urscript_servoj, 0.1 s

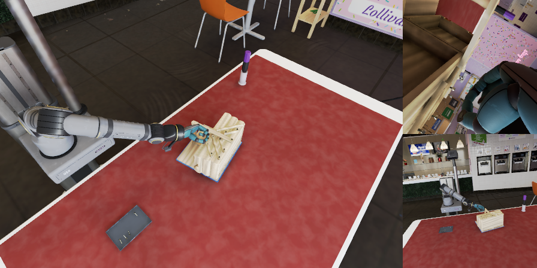R joints 1 53 50 94 -27 -19 -94, 543 416 185, 88 32 -35, -34 94 0, 0, tips 14 34 91, 16 44 91, 6 36 58. Torso joints 516. Base. Camera 892 -31 946, -40 46 -79, 74 67 1
servoj([0.0213, 0.9204, 0.8675, 1.6446, -0.4702, -0.3269, -1.6492])
rq_move(255)
set_thumb([0.014, 0.034, 0.091])
set_index([0.016, 0.044, 0.091])
set_middle([0.006, 0.036, 0.058])
set_torso([0.516])
set_base([0.000, 0.000, 0.0000])

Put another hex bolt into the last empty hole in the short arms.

servoj([0.0201, 0.9210, 0.8638, 1.6484, -0.4706, -0.3395, -1.6531])
set_thumb([0.015, 0.035, 0.090])
set_index([0.016, 0.043, 0.090])
set_middle([0.005, 0.036, 0.059])
